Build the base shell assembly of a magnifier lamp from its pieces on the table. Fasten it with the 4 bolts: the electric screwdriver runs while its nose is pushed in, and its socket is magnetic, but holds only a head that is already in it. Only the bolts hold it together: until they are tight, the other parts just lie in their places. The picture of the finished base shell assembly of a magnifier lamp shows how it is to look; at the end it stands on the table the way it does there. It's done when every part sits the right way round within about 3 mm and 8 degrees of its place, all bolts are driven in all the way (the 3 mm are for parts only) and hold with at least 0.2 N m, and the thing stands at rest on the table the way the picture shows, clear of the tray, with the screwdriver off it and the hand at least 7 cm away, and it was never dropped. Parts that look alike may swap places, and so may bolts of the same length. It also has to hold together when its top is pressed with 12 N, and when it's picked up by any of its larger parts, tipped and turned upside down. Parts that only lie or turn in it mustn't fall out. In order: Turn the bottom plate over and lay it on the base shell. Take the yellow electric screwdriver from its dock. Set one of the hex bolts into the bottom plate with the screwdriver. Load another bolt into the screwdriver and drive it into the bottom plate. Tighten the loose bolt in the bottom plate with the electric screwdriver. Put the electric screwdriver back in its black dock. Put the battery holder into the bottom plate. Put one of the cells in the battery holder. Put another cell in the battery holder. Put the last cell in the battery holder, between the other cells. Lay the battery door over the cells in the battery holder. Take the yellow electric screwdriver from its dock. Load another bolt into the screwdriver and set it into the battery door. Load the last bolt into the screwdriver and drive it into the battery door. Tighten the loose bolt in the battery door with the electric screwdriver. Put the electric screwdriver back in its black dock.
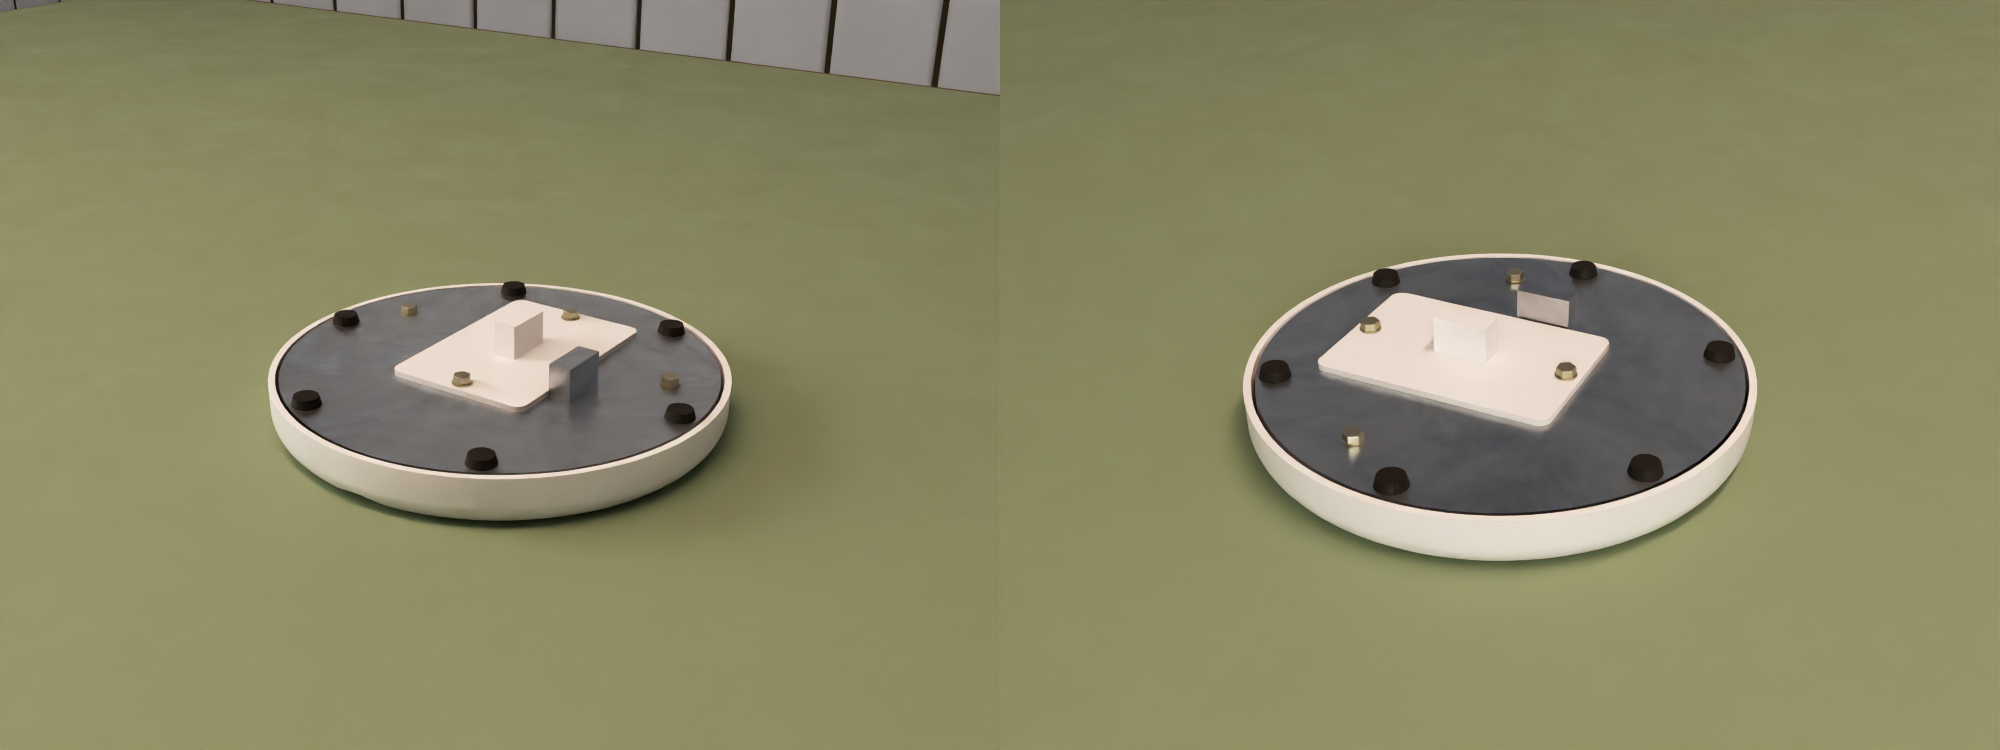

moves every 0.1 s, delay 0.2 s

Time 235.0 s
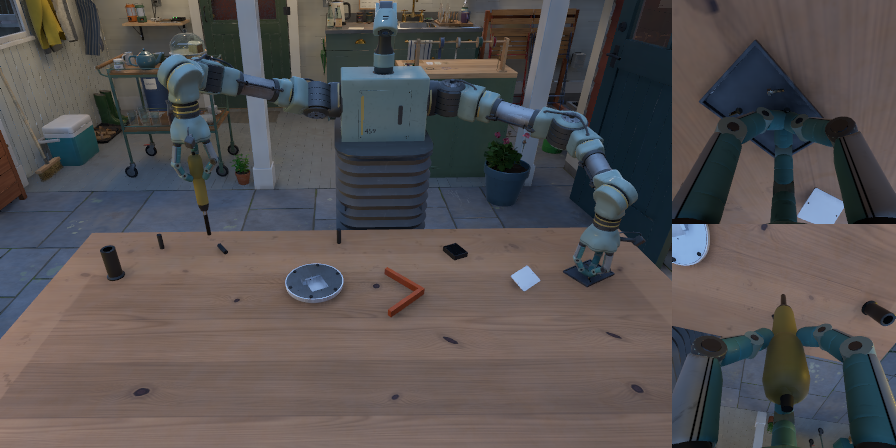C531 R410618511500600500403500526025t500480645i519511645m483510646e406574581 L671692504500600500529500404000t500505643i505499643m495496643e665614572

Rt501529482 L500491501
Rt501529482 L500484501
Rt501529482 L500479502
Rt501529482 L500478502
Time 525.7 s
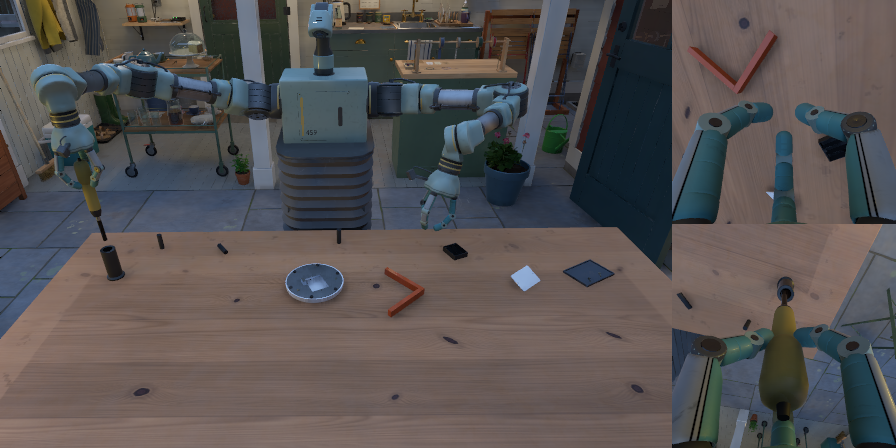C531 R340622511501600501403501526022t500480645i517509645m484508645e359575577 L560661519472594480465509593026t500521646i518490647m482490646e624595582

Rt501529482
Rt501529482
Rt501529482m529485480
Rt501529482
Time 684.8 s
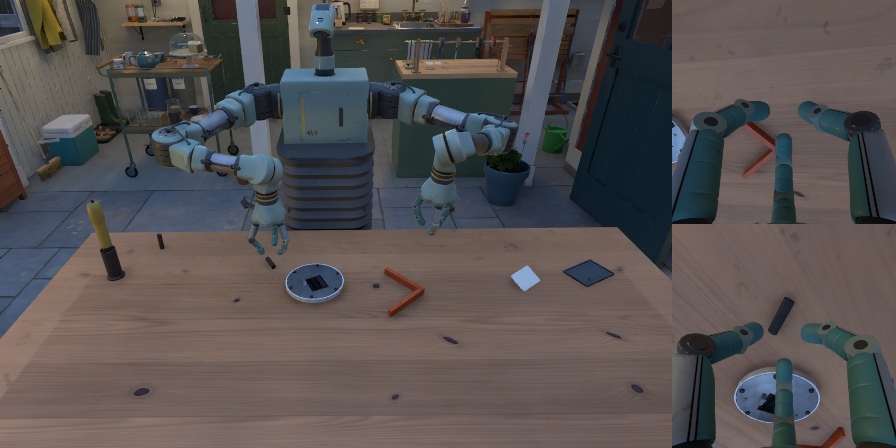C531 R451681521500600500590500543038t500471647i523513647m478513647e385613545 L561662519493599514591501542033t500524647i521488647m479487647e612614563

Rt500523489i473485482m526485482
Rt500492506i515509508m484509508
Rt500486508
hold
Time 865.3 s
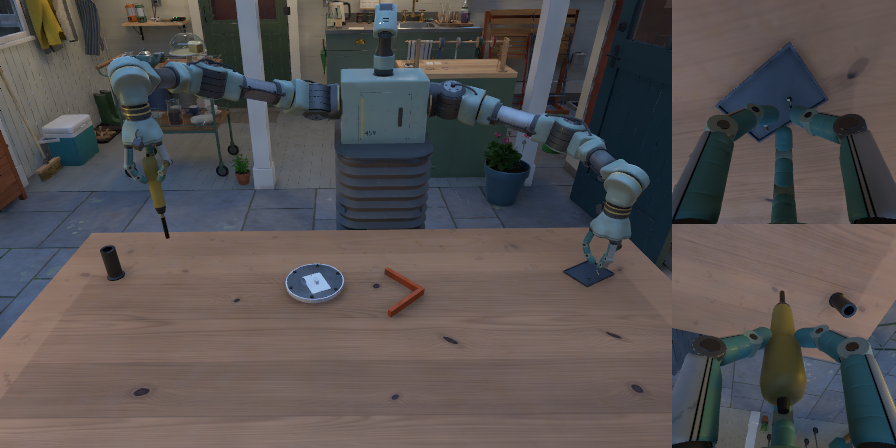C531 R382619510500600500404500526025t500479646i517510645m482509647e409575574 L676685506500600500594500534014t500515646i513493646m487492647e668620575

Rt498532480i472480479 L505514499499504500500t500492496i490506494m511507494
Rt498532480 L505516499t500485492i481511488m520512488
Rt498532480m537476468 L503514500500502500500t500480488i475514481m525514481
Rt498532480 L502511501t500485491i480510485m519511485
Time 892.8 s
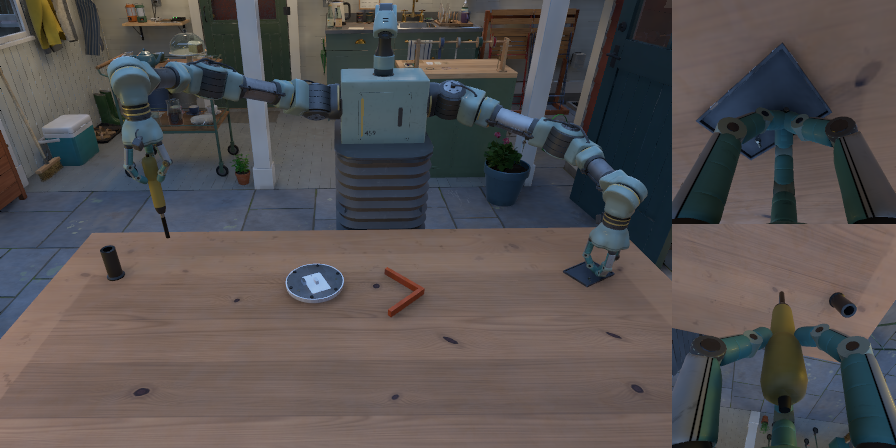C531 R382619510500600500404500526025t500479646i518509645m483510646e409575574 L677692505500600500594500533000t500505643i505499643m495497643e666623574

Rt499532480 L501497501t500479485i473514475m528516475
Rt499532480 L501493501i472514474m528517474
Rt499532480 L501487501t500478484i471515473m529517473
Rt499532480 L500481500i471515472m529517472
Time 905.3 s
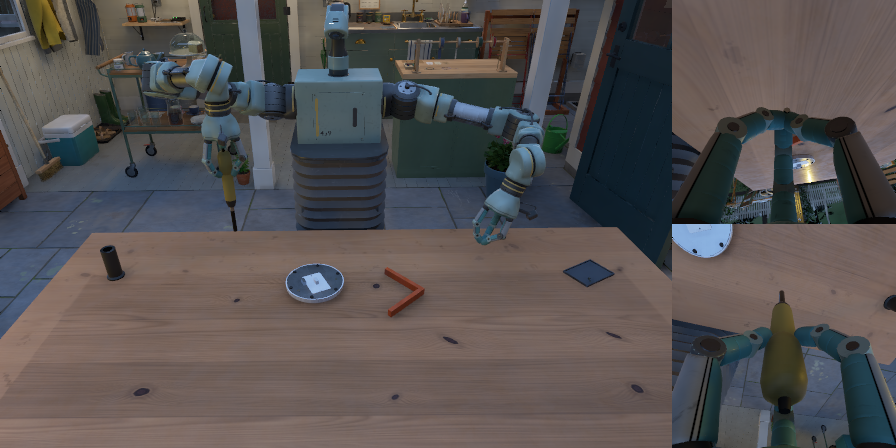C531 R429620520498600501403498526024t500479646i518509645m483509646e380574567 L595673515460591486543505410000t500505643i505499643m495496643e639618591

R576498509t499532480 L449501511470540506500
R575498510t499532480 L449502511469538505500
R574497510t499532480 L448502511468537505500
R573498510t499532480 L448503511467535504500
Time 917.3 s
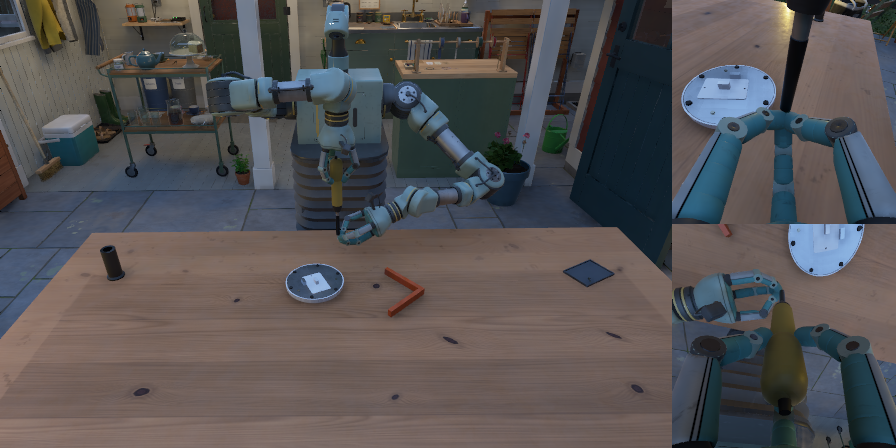C531 R497629528498600502403497526024t500479646i518509645m483509646e429577537 L500677527410532470456445571000t500505643i505499643m495496643e614658579

hold
hold
R499498502
hold
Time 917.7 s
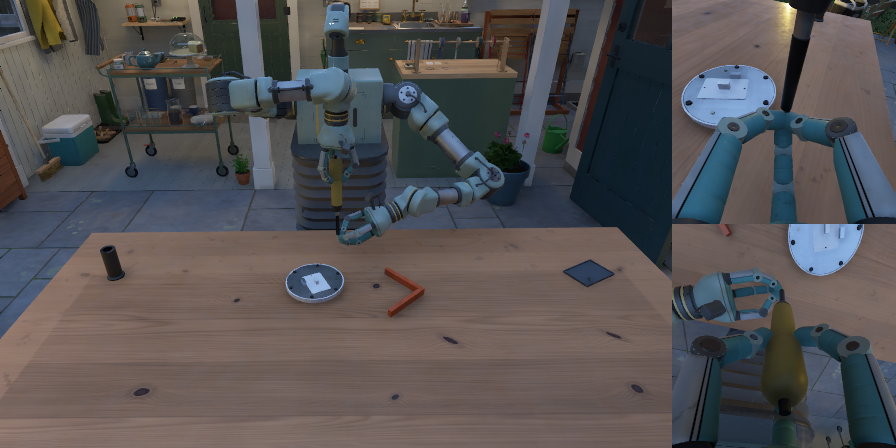C531 R496629528498600502403497526024t500479646i518509645m483509646e429577537 L500677527410532470456445571000t500505643i505499643m495496643e614658579

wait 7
Ri468477473
hold
hold
hold
hold
hold
hold
R500497502
hold
hold
hold
hold
hold
hold
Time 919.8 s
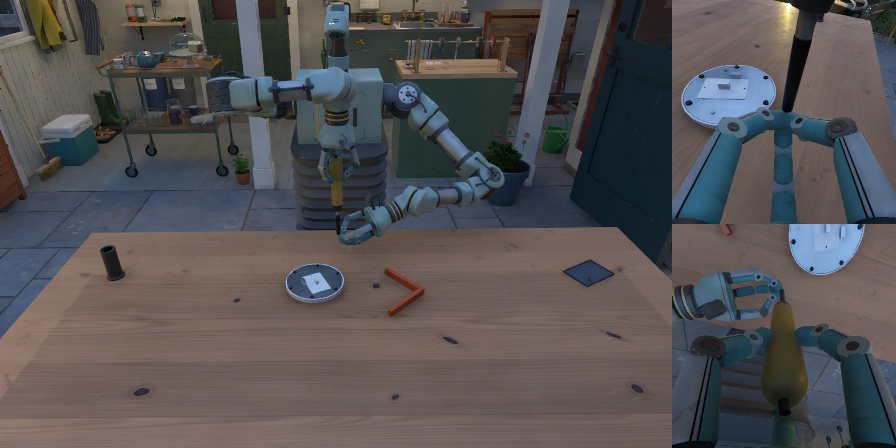C531 R497629528498600502403497526024t500479646i518509645m483509646e429577537 L500677527410532470456445571000t500505643i505499643m495496643e614658579

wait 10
R499499501
R499500501
R499501501
R499501501
R499500501500505500500
R500499502500517500500
R501498502500530500500
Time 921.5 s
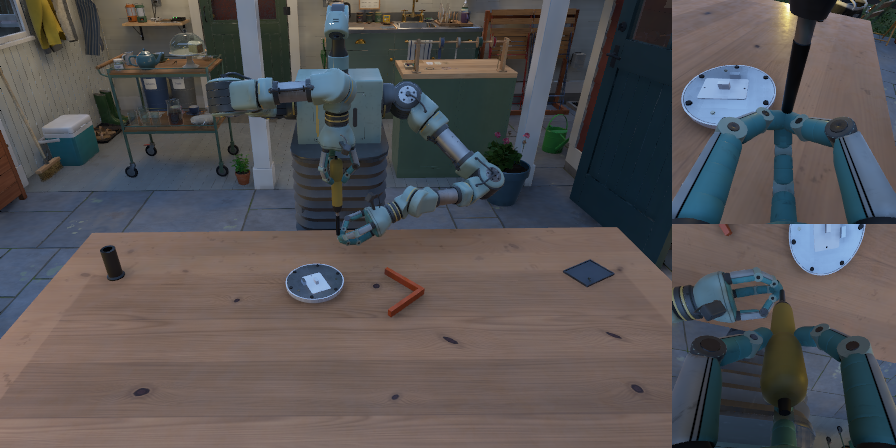C531 R497630528498600502403497526024t500479646i518509645m483509646e429577537 L500677527410532470456445571000t500505643i505499643m495496643e614658579

R501498501500540500500i467477472
R501498501500545500500
R501498501500546500500
R501498502500547500500
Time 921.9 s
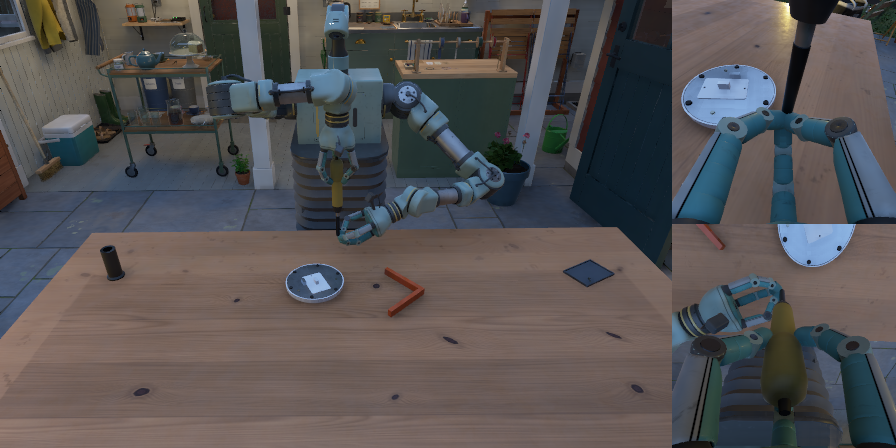C531 R497630529499600503414497551024t500479646i518509645m483509646e429579536 L500677527410532470456445571000t500505643i505499643m495496643e614658579

R502498501500546500500e502514496
R502498501500541500500
R501498501500527500500
R500498501500508500500
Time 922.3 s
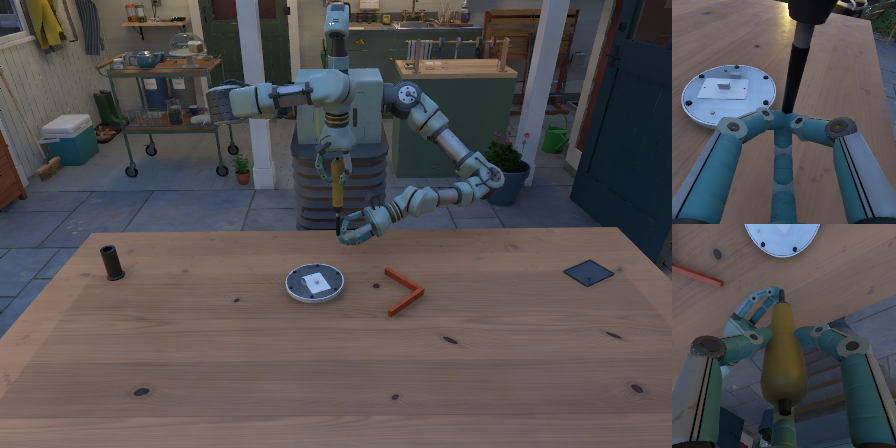C531 R498630529500600504446497584024t500479646i518509645m483509646e429582535 L500677527410532470456445571000t500505643i505499643m495496643e614658579

R498498502500484500500
R498498502500467500500
R497498502500457500500
R497498502500454500500
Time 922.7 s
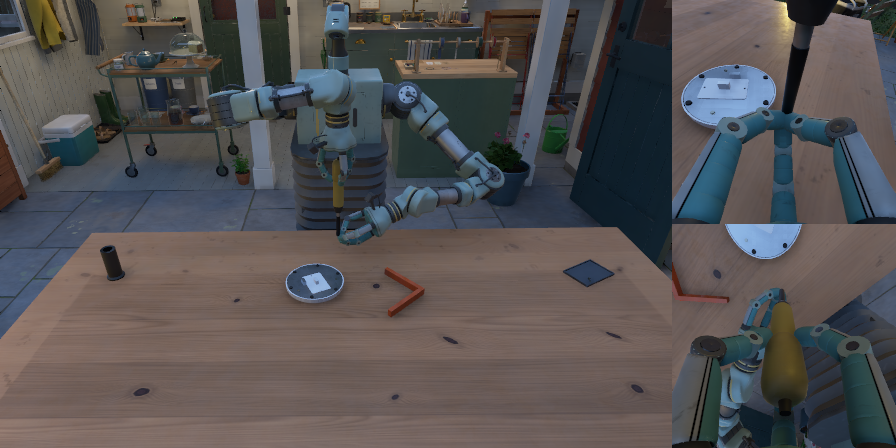C531 R498630528501600504468497595024t500479646i518509645m483509646e430584535 L500677527410532470456445571000t500505643i505499643m495496643e614658579

R497498502500453500500
R496498502500454500500
R496498501500456500500
R496498501500462500500
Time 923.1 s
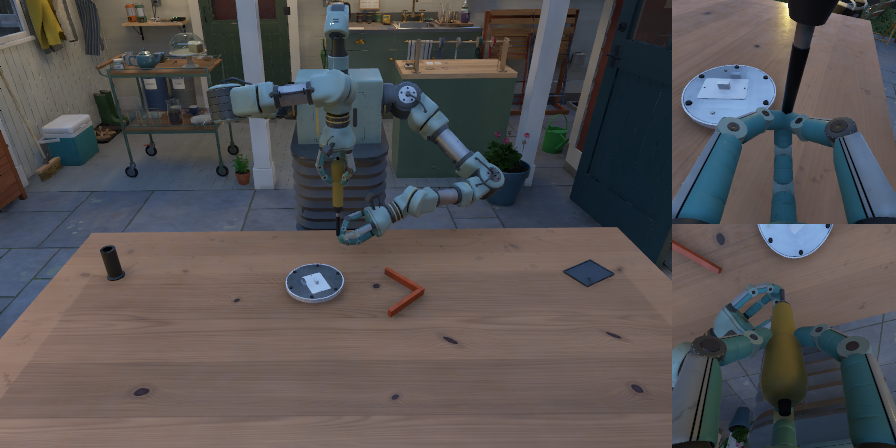C531 R498630529499600504426497568024t500479646i518509645m483509646e430580536 L500677527410532470456445571000t500505643i505499643m495496643e614658579

R497496501500475499500
hold
R499495501
R499495501
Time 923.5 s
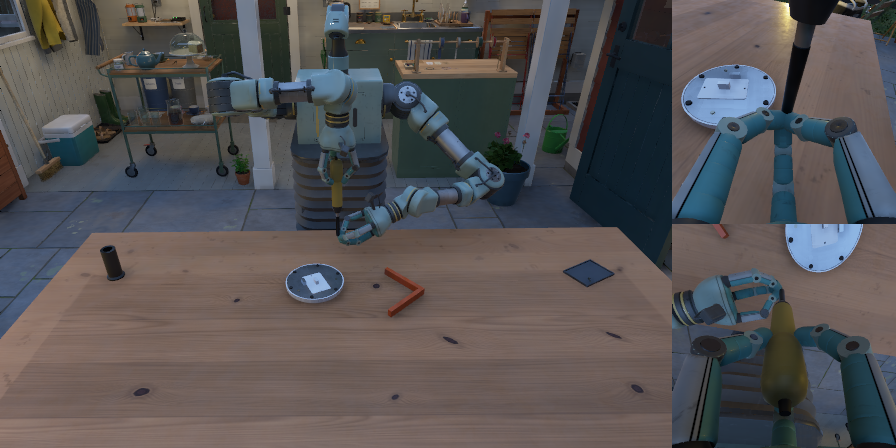C531 R497630529497600503405497532024t500479646i518509645m483509646e429577537 L500677527410532470456445571000t500505643i505499643m495496643e614658579

Rm532479476
L499500502
hold
hold
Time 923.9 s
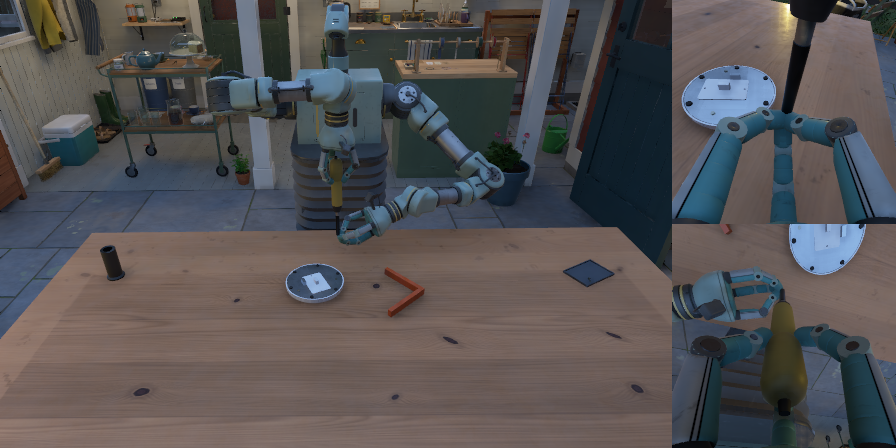C531 R496630528498600503403497526024t500479646i518509645m483509646e429577537 L500676527410532470457445571000t500505643i505500643m495496643e614658579

hold
hold
hold
hold
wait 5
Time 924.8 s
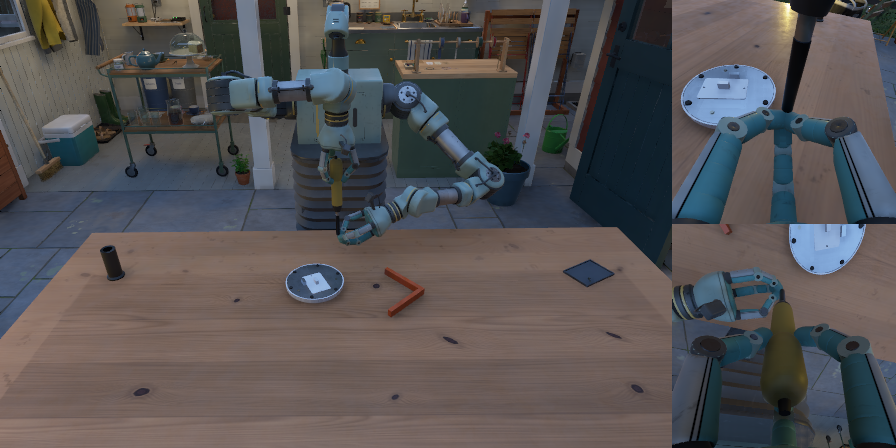C531 R496630528498600503403497526024t500479646i518509645m483509646e429576537 L500677527410532470456445571000t500505643i505500643m495496643e614658579

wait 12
Lt500479485i472514474m528517474
Lt500489492i482508486m517511486
Lt500506501i501497499m498500499
Lt500516503i513490503m487494503
Lm487493503
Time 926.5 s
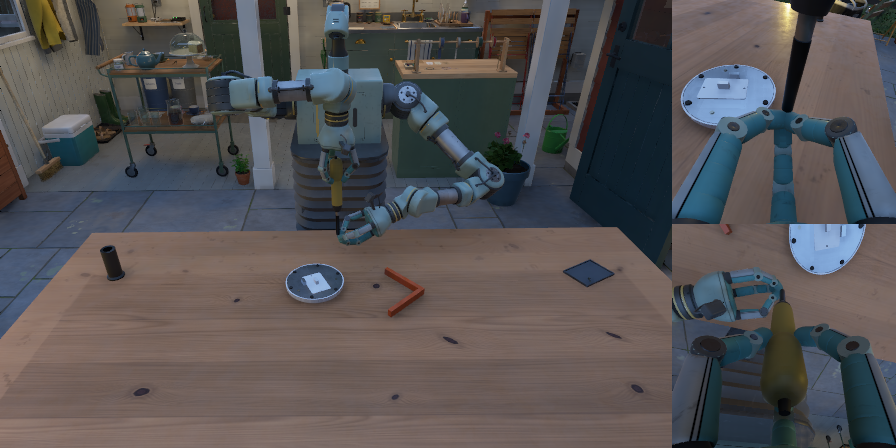C531 R496630528498600503403497526024t500479646i518509645m483509646e429576537 L500677527410532470456445571000t500505643i505500643m495496643e614658579

hold
Li505496502
hold
L500498501
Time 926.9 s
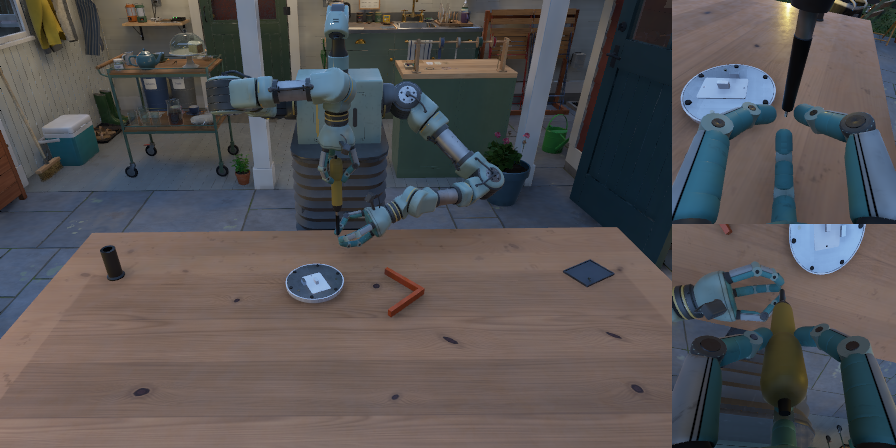C531 R496629528498600503403497526024t500479646i518509645m483509646e429576537 L500677527410532470456445571023t500520646i516491646m483490646e614658579

R499497502 L502498502
R499496501 L507498503
R499496500 L512498504498501500500
R498496495 L516496500496501500500t500503501i503499500m498499501
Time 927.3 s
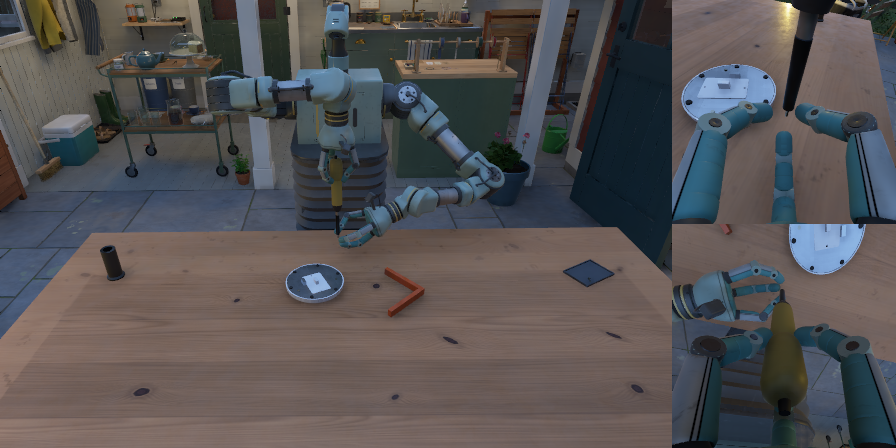C531 R496629528498600503403497526024t500479646i518509645m483509646e429576537 L501677527410532470456445571027t500521646i518489647m482489646e615658579

R495498486 L513493490491503501500
R492501475 L508489478487503502500t500505500i505498500m495497500
R490503465500500500500e501506498 L502486465482503503500t500504500
R488506459 L497483458479503503500t500504500i504498500m496498500
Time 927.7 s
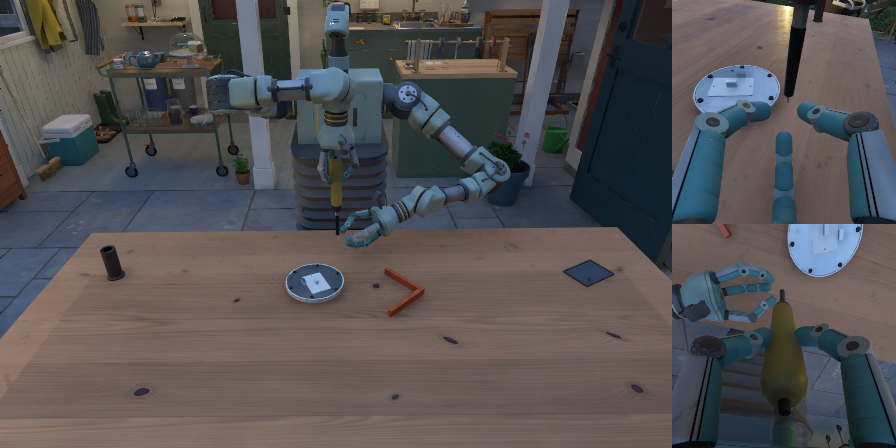C531 R496629527498600503403497526024t500479646i518509645m484509646e429576537 L505676527410531470458447574030t500523647i520489647m480489647e619654580

R488506456501500500500 L494482454477503504500t500504500i504497500m496498500
R487507456 L493481454476503504500t500505500i504497500m496497500
R487507455 L494481455476502504500t500505500i504497500m495497500
R486507455500500501500 L494481455476502504500t500504500i504498500
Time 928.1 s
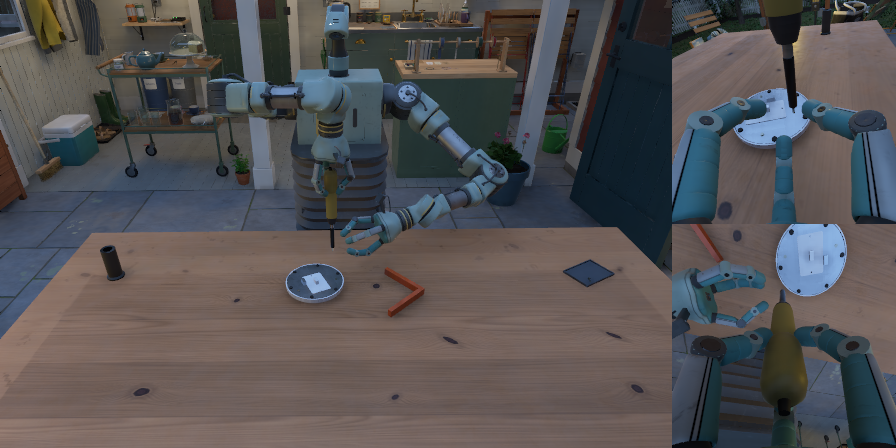C531 R492632512498600504403497526024t500479646i518509645m484509646e429578537 L505670512407519468463466586042t500529647i525486647m475486647e615654575

R486507454 L494482456477501503500t500506500i505497500m495497500
R487508456 L494484461480500503500t500504500
R489510464500500500500 L495487470484500502500e462519490
R491511474 L497491481489500501500e466519496
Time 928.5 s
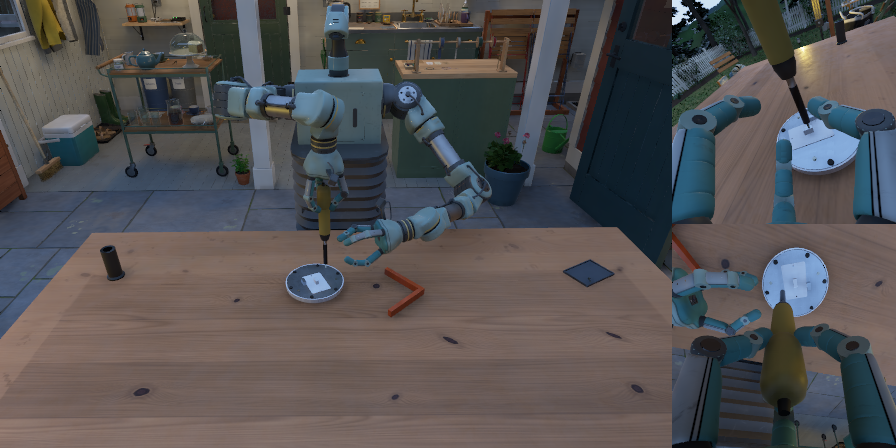C531 R488635496497600505404496526024t500479646i518509645m484509646e433579536 L503664497406506467466488593054t500535647i530483647m470483647e603664572

R494513486 L498495491
R497513494 L499498497498499500500
R499511499m531480477
R500506500
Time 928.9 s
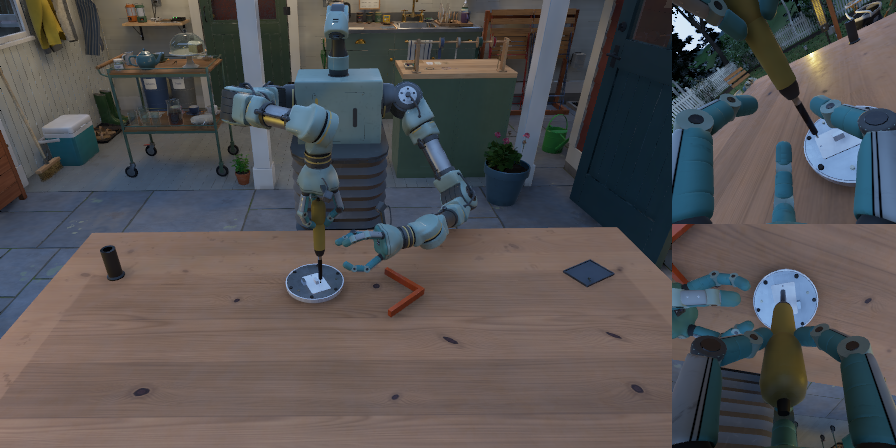C531 R486639487497600506404496526024t500479646i518509645m484509646e438582534 L502662490406501467467499594058t500537647i532482647m468481647e593669570

R500503501
hold
hold
hold
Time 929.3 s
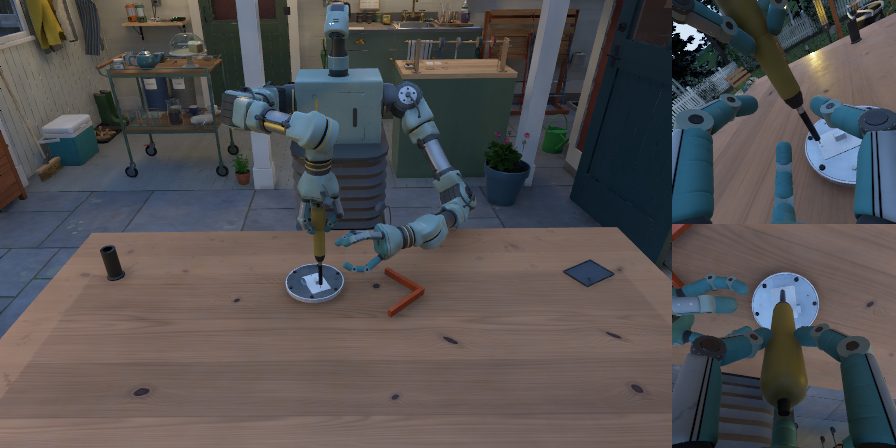C531 R486642486497600505404496526024t500479646i518509645m484509646e438584534 L502662489406500466466499594058t500537647i532482647m468481647e592670571

hold
hold
hold
hold
hold
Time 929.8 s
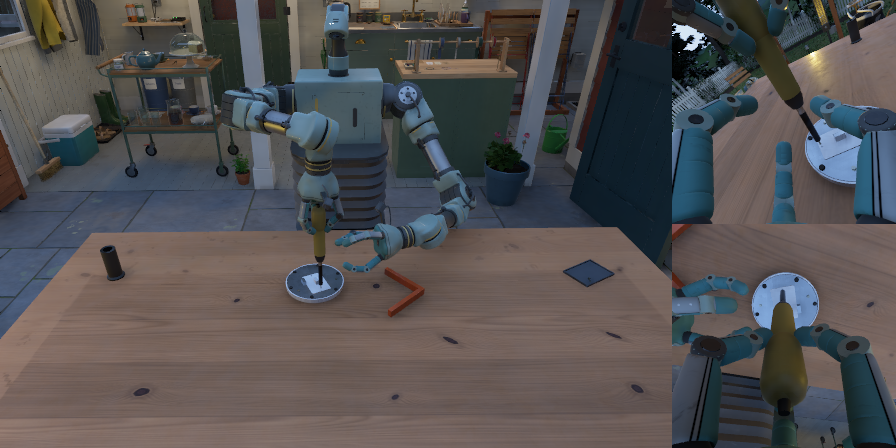C531 R486642487497600505404496526024t500479646i518509645m484509646e438584534 L502662489406500466466499594058t500537647i532482647m468481647e592670571

hold
hold
hold
hold
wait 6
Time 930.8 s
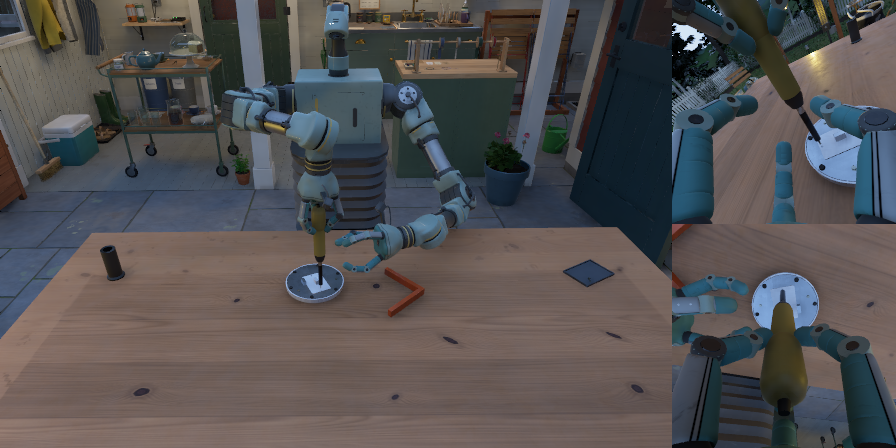C531 R486642487497600505404496526024t500479646i518509645m484509646e438584534 L502662489406500466466499594058t500537647i532482647m468481647e592670571

Ri467478471
hold
hold
Ri467478472
hold
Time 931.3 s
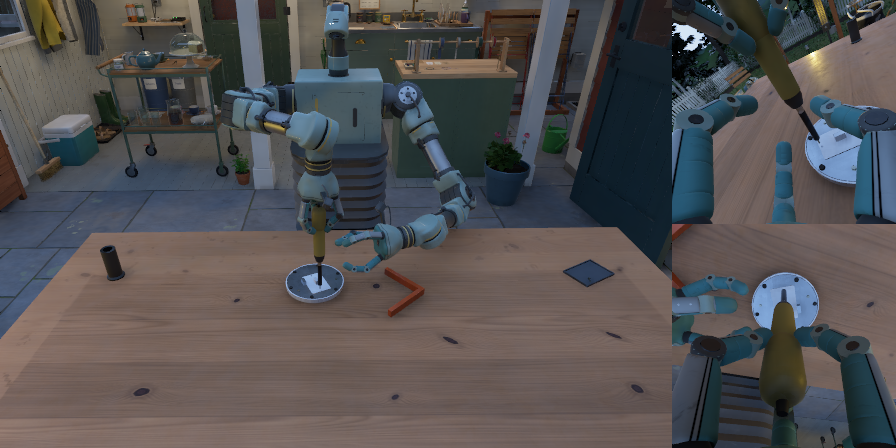C531 R486642487497600505404496526023t500479646i518509645m484509646e438584534 L502662489406500466466499594058t500537647i532482647m468481647e592670571

Rm532480477
hold
hold
Rm532480476
hold
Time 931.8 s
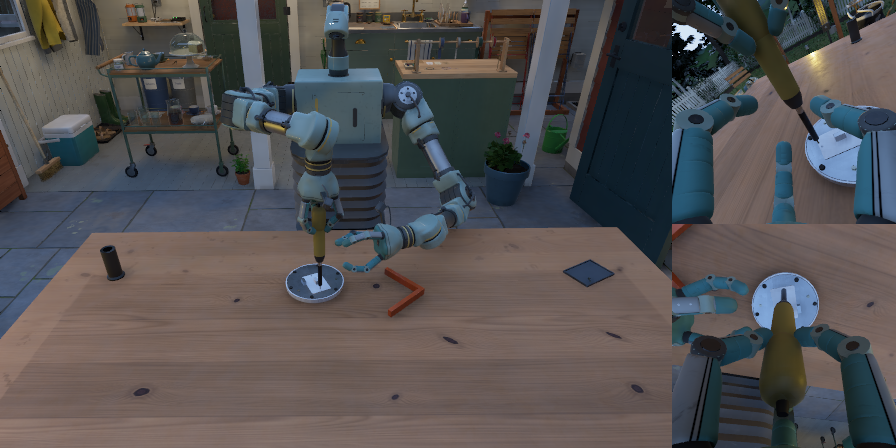C531 R486642487497600505404496526024t500479646i518509645m484509646e438584534 L502662489406500466466499594058t500537647i532482647m468481647e592670571

hold
hold
hold
hold
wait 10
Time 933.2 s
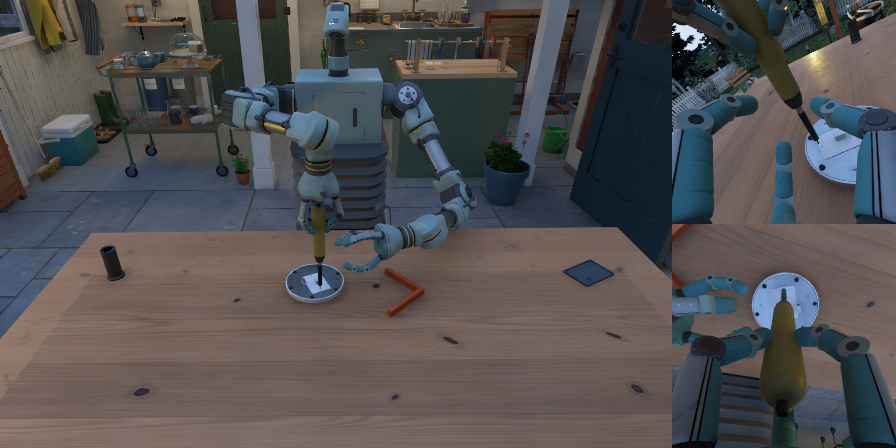C531 R486642487497600505404496526023t500479646i518509645m484509646e438584534 L502662489406500466466499594058t500537647i532482647m468481647e592670571

hold
hold
Ri467478473
hold
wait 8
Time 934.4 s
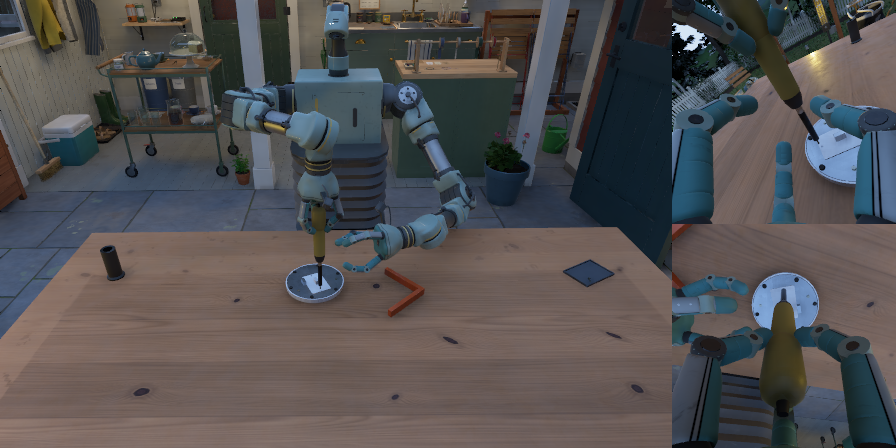C531 R486642487497600505404496526023t500479646i518509645m484509646e438584534 L502662489406500466466499594058t500537647i532482647m468481647e592670571

hold
hold
hold
hold
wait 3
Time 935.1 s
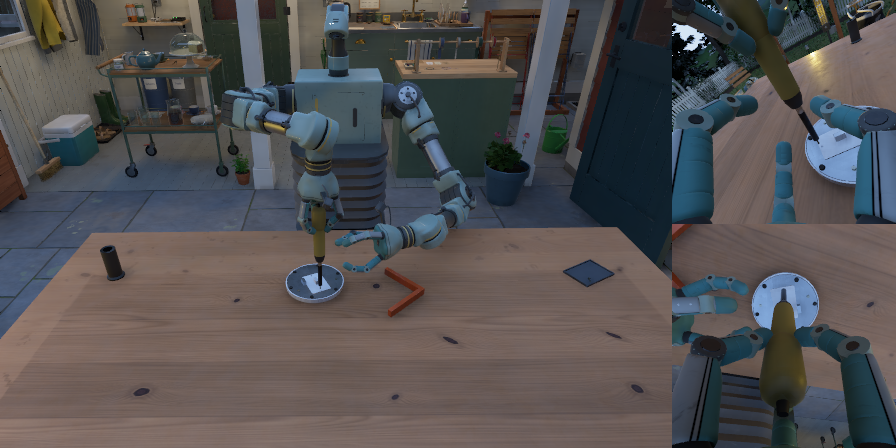C531 R486642487497600505404496526023t500479646i518509645m484509646e438584534 L502662489406500466466499594058t500537647i532482647m468481647e592670571

hold
hold
hold
hold
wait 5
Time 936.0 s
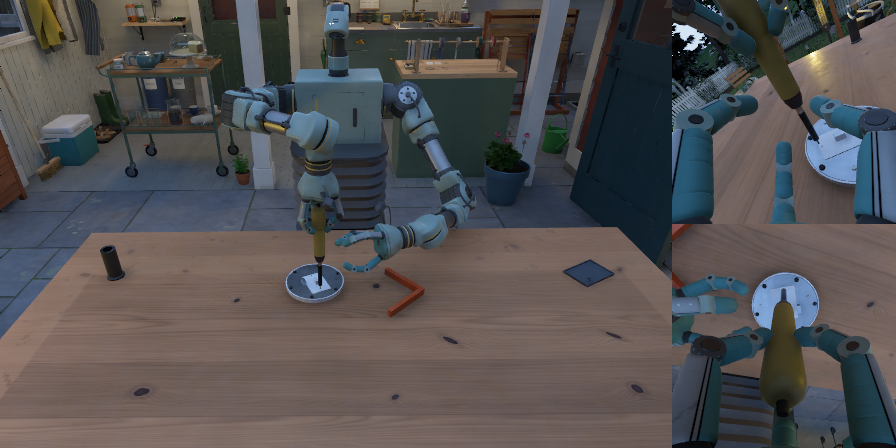C531 R486642487497600505404496526023t500479646i518509645m484509646e438584534 L502662489406500466466499594058t500537647i532482647m468481647e592670571

hold
hold
Ri468478473
Rm533480475
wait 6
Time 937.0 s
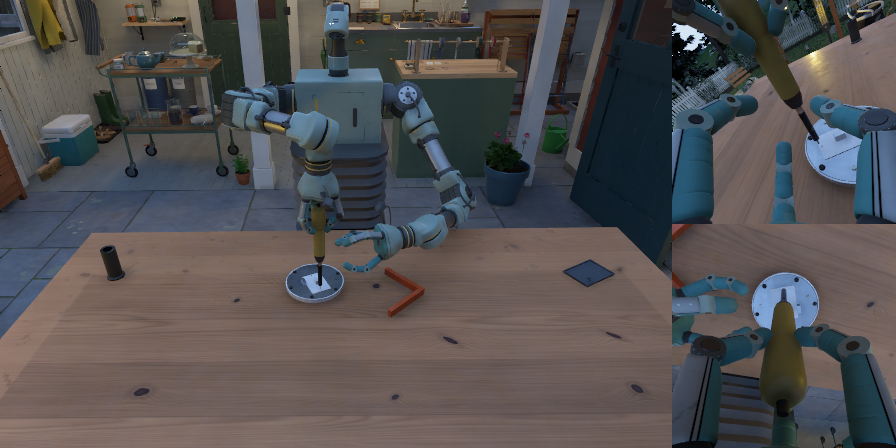C531 R486642487497600505404496526023t500479646i518509645m484509646e438584534 L502662489406500466466499594058t500537647i532482647m468481647e592670571

hold
hold
hold
hold
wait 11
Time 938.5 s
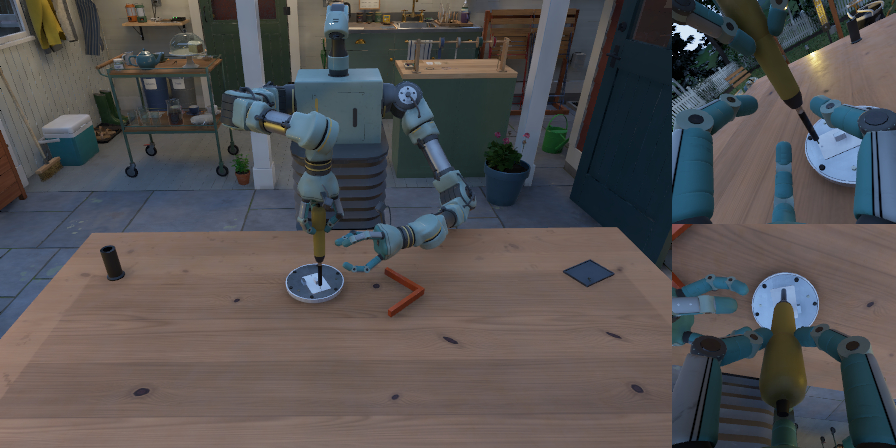C531 R486642487497600505404496526023t500479646i518509645m484509646e438584534 L502662489406500466466499594058t500537647i532482647m468481647e592670571

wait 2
R500498502
R500499503
R500500504
hold
R499500504
hold
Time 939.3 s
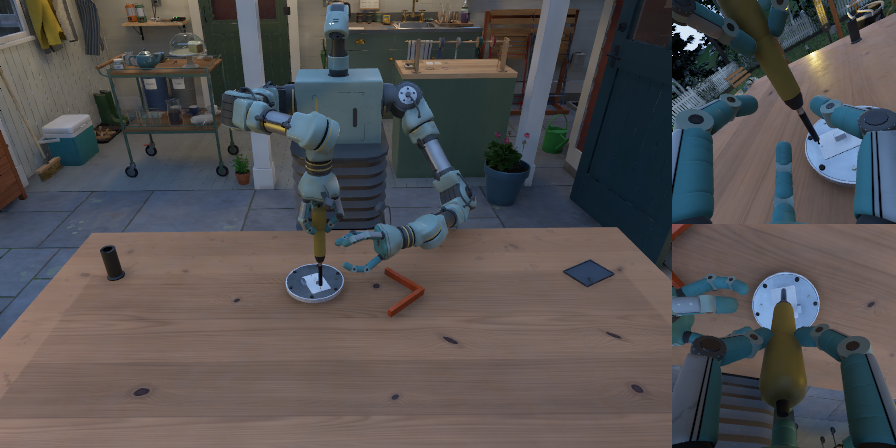C531 R486643487497600505404496526023t500479646i518509645m484509646e437584534 L502662489406500466466499594058t500537647i532482647m468481647e592670571

hold
hold
hold
hold
